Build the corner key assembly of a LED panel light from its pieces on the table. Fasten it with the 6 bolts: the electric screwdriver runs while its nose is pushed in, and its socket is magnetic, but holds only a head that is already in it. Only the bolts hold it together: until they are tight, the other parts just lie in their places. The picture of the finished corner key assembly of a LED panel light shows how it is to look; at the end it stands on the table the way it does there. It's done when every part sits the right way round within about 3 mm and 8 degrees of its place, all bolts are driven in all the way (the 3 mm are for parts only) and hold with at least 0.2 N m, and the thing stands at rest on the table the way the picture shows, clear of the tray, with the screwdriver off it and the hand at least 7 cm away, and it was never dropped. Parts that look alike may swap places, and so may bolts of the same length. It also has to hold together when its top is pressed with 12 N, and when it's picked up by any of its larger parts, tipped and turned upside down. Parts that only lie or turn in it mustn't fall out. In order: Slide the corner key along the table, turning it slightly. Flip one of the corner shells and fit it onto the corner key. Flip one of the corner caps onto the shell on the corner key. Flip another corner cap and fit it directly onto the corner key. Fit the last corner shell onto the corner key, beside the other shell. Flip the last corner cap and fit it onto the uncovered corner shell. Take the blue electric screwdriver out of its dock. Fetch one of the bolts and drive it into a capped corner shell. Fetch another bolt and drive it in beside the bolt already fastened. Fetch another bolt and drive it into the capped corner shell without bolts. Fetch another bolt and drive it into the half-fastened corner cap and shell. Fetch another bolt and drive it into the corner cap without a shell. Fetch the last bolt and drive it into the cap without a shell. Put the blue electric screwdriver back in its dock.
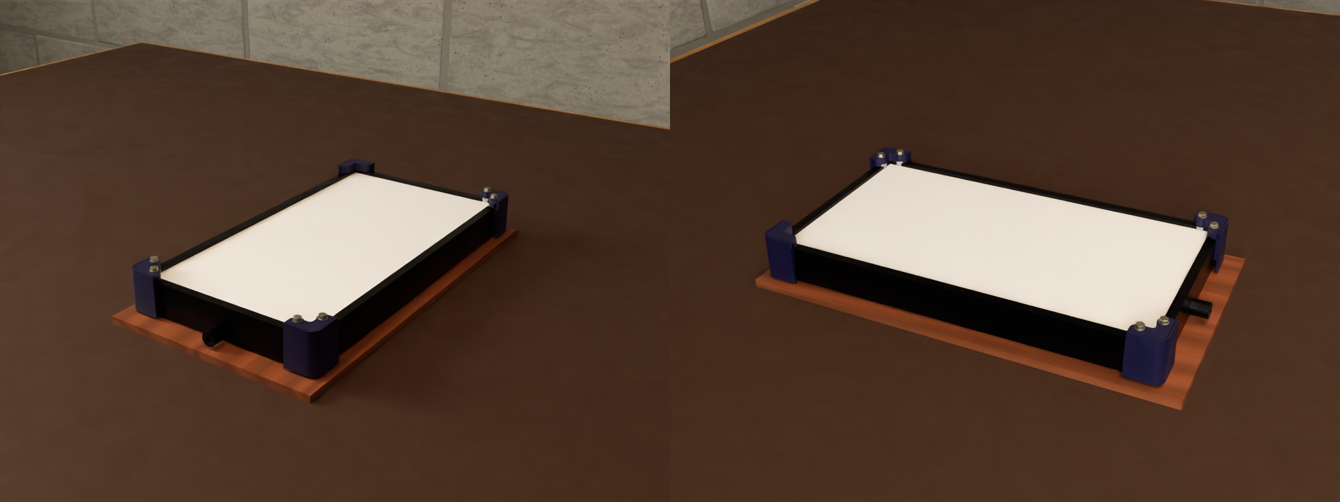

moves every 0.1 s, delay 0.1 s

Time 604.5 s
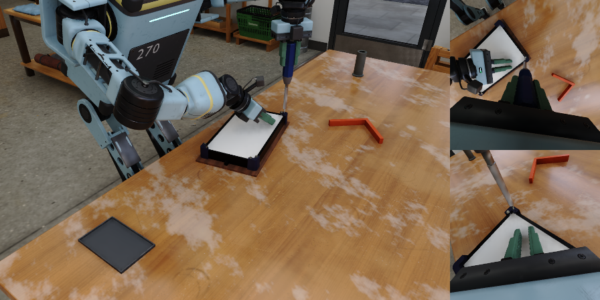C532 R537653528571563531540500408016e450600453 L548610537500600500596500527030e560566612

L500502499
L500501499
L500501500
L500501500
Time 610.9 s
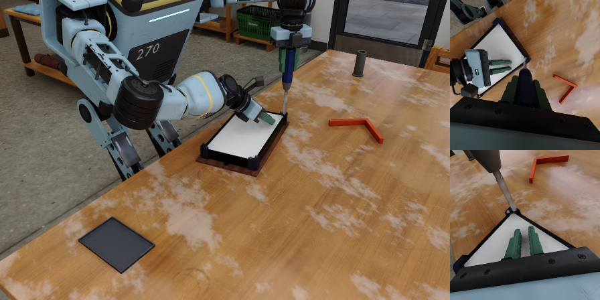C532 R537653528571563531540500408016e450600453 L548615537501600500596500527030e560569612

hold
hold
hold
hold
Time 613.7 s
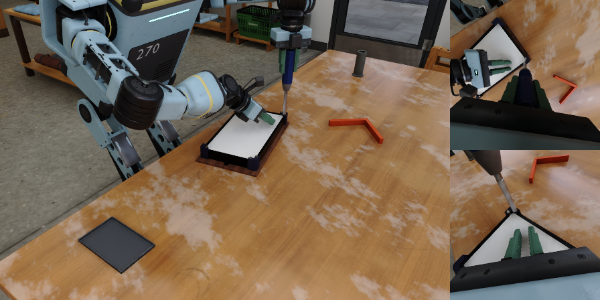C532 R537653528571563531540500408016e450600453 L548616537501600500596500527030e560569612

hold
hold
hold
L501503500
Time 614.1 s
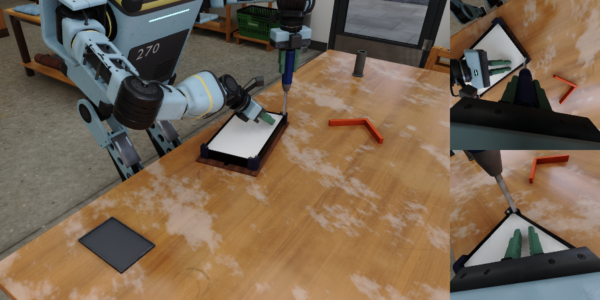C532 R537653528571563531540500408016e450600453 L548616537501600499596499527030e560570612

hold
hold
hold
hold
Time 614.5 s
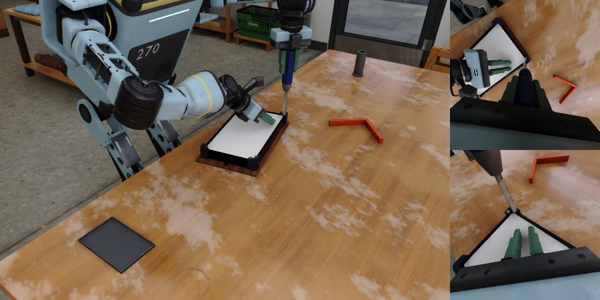C532 R537653528571563531540500408016e450600453 L548616537501600500596500527030e560570612

hold
hold
hold
hold
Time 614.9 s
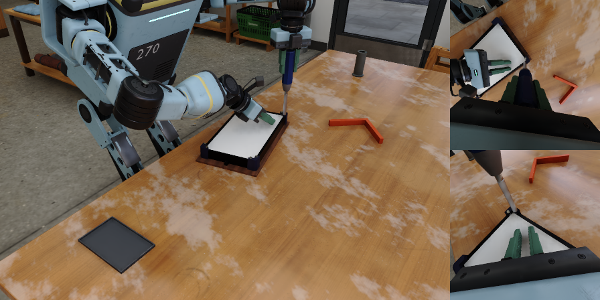C532 R537653528571563531540500408016e450600453 L548616537501600499596500527030e560570612

hold
hold
hold
hold
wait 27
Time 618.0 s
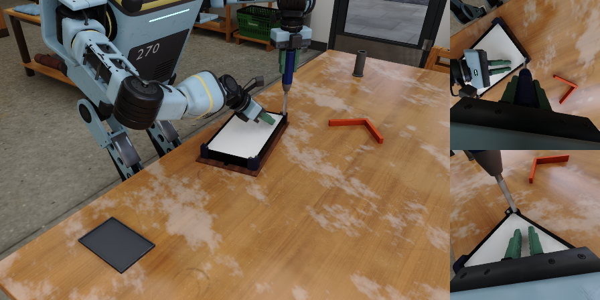C532 R537653528571563531540500408016e450600453 L548616537501600499596500527030e560570612

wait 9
L500501500
L500498500
L500493500
L501488500
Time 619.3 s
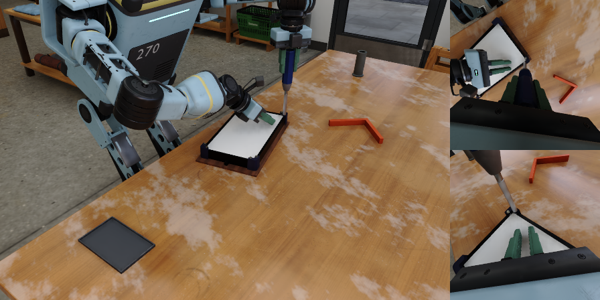C532 R537653528571563531540500408016e450600453 L548615537501600499596500527030e560569612

L501480500
L500478499
R500499500 L499481499
R500492499 L500486499
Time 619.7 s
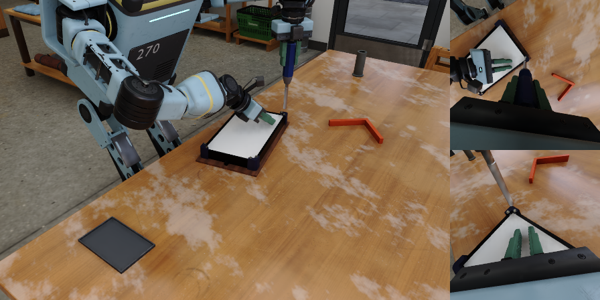C532 R537653528571563531540500408016e450600453 L548609537500600500596500527030e560567612

R498483497 L501492500
R493478494
R487476488e490479486
R480476480
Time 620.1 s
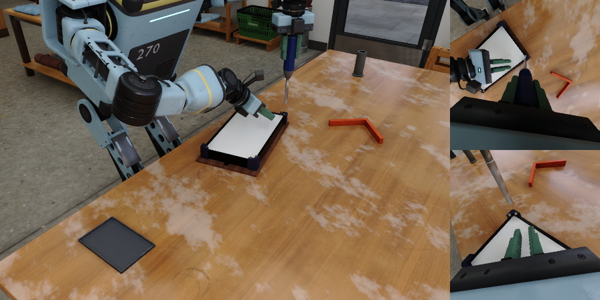C532 R535647526571564530539500408016e449596451 L548605537500600500596500527030e560565611

R475477474
R472480471 L499499500
R470481469e462477478
R469482469 Le500497501
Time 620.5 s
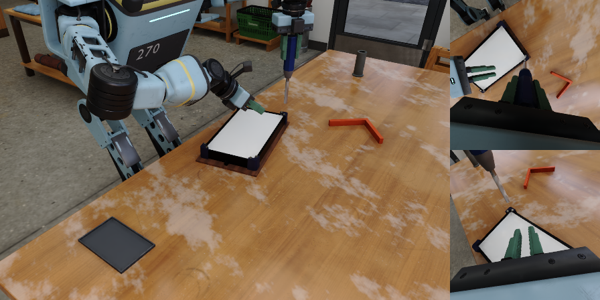C532 R525637516571564530539500408016e437587441 L548605537500600500596500527030e560565611

R469482470500500501500
R469482469e454477487 L500499500
R470481469
R470484471
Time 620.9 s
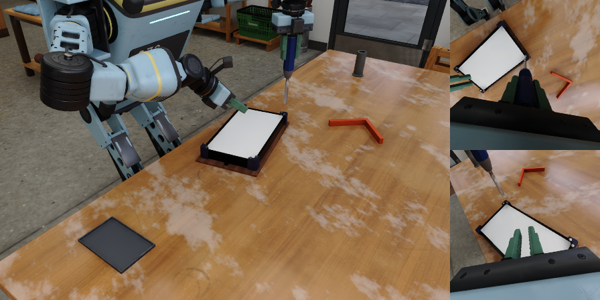C532 R511629502571564530539500408016e417577434 L548605537500600499596500527030e560564612

R474487475e458483497
R481489480
R488492487
R492495491
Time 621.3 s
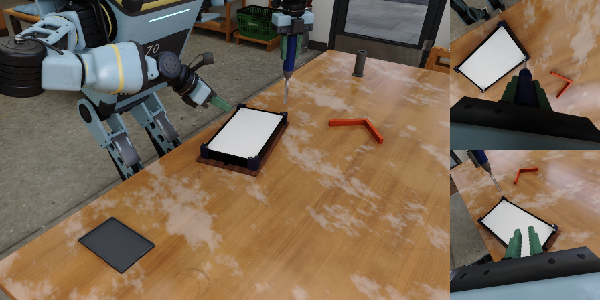C532 R500623491571564530539500408016e399570432 L548605537500600500596500527030e560564612

R495497495
hold
hold
hold
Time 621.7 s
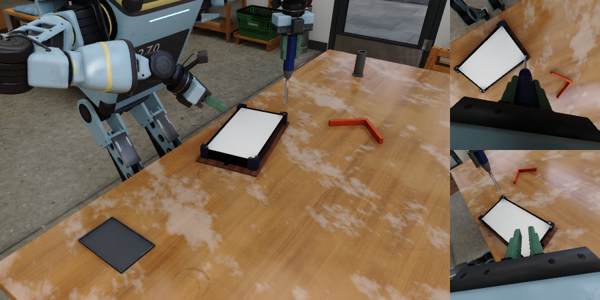C532 R497621488570564530539500408016e394569432 L548605537500600500596500527030e560564612

hold
B500501500
B500505500
B500510500
R501500501 B501515500
B501521500
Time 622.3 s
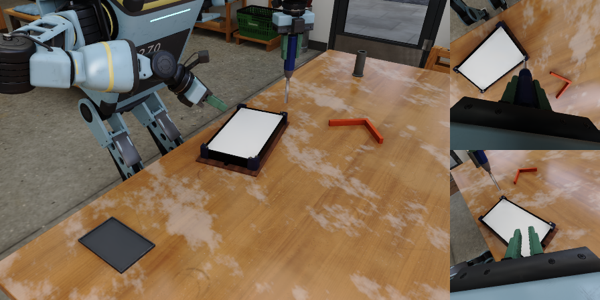C532 R498621490570564530539500408016e396569434 L549605538500600500596500527030e561564613

B501525500
B501529500
B501531500
B501534500
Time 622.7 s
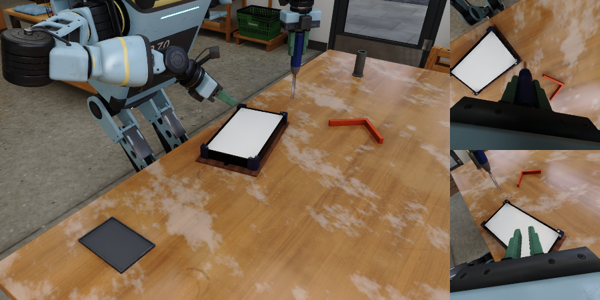C532 R505621498570564530539500408016e403569442 L556605546500600500596500527030e568564621

B501535500
B501536501
B501535501
B501534500
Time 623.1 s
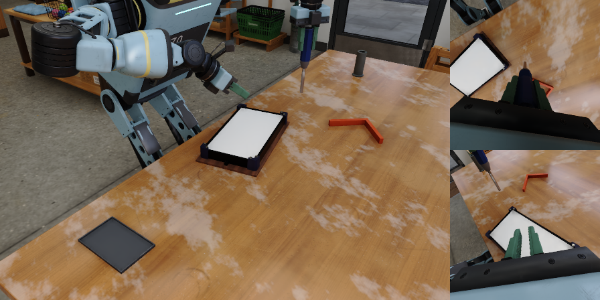C532 R515621510570564530539500408016e412569454 L566605558500600500596500527030e577564634

B501531500
B501529500
B501525500
B501520500
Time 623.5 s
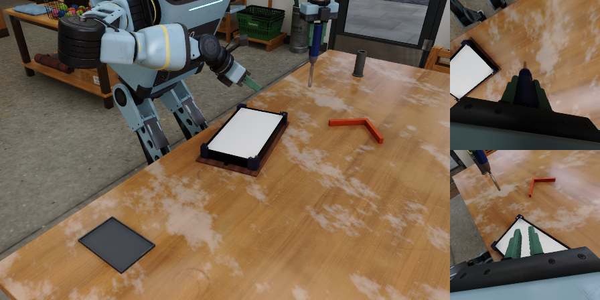C532 R524621521570564530540500408016e421569465 L575605570500600500596500527030e586564645

B501515500
B500510500
B500505500
hold
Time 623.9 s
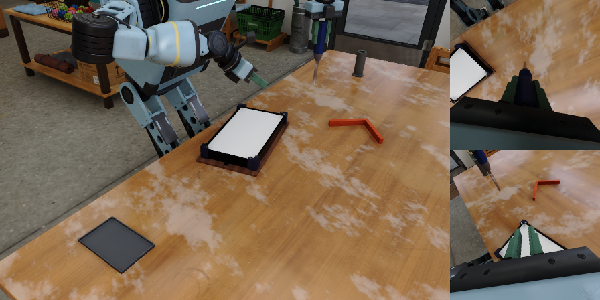C532 R529621527570565530539500408016e426569471 L580605575500600500596500527030e591564651

hold
hold
hold
hold
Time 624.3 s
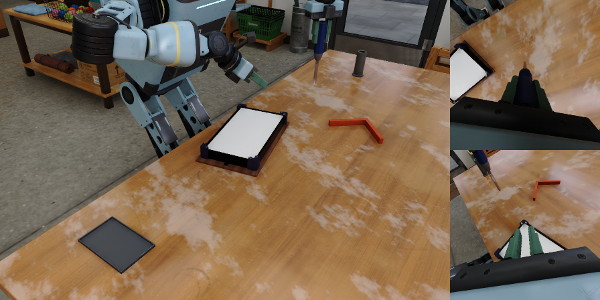C532 R529621527570564530539500408016e426569471 L579605575500600500596500527030e591564650

hold
hold
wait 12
L503499504500499500500
L508498509500496500500
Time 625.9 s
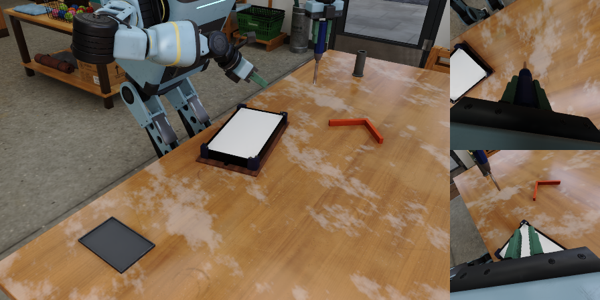C532 R529621527570564530539500408016e426569471 L580605575500600500596500527030e591564650

L514497516500493500500
L519496522500491500500
L524496528500489500500
L529496533500486500500
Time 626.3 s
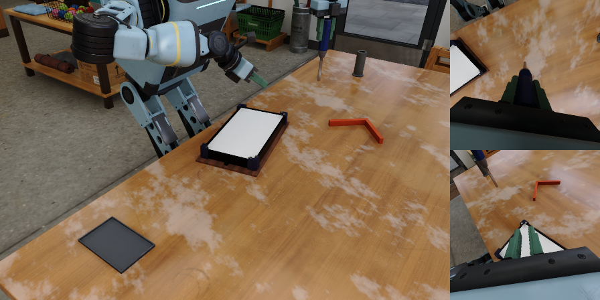C532 R529621527570564530540500408016e426569471 L585604582500600499593500536030e591564657

L532496536500485500500e495500534
Re500500500 L533495537500484500500
L534495537500484500500e493500531
L533497538501484500500
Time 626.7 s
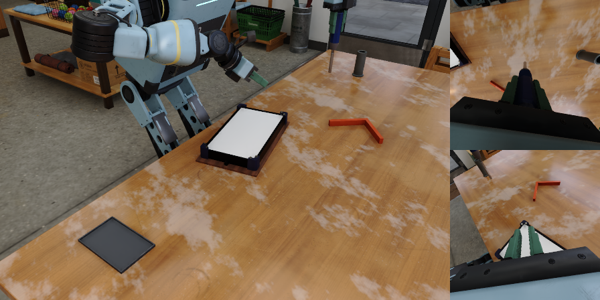C532 R529621527570564530540500408016e426568471 L599602597500600499583500556030e589565672

L534492538500484499500
L534495539500484500500
L535494539500484500500
L534494537500484500500
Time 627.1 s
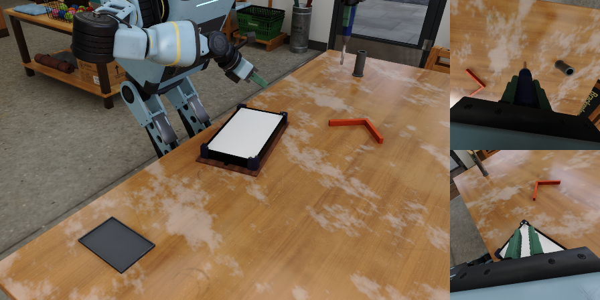C532 R529621527570564530539500408016e426568471 L615601614500600499567501575030e586566683

L533494537500484499500
L534494538500484499500
L532495536500485500500e497496507
L528496532500487500500
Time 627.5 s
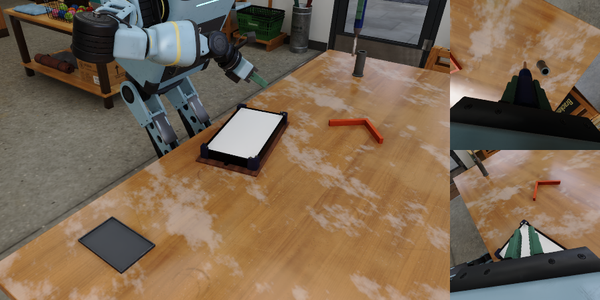C532 R529621527570564530539500408016e426568471 L630599631500600499546501589030e584566689

L522496525500489499500
L516497518501492499500
L512497513501494500500
L508497509500496500500
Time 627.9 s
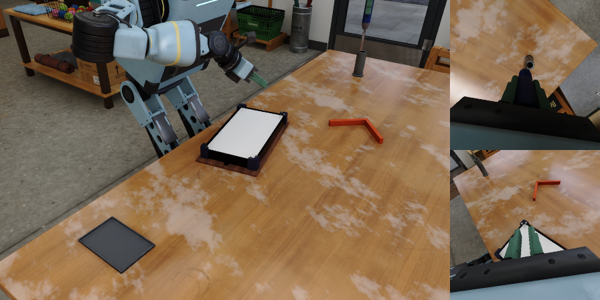C532 R529621527570564530539500408016e426568471 L640598643500600499531501595030e583565690

L506498506500498500500
L504498505500498500500
L502498503
L502499502
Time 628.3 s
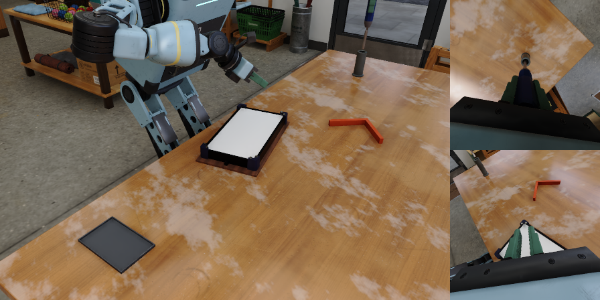C532 R529621527570564530539500408016e426568471 L643597646500600499526501597030e584565689

L501499501
hold
hold
L500499500500499500500
hold
